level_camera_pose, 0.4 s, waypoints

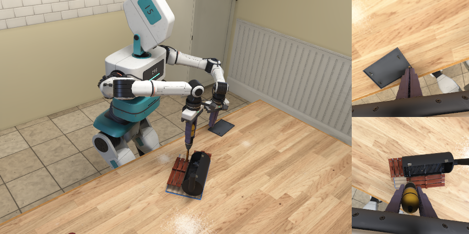R 118 907 1201, -1 100 -1, -48 -1 -88, 36. L 264 1045 1522, -7 99 14, -90 0 -44, 2. Base. Camera 1094, 3 55 83, 100 -6 0
R530727550499600499452499412036 L566761630493599514410500456002 B500500500

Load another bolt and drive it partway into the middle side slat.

R530725551500600500452500412026 L564758627498599511402500483000
